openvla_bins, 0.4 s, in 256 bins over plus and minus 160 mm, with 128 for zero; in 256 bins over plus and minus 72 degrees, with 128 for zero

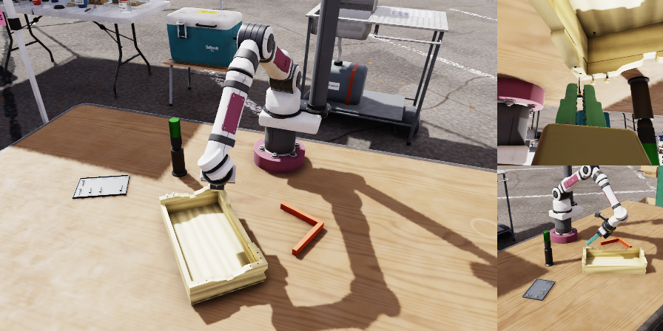R -75 41 1000, -3 19 98, -100 -7 -2, 6. Camera 688, 2 -83 -56

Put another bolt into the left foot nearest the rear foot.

127 129 128 128 128 128 12
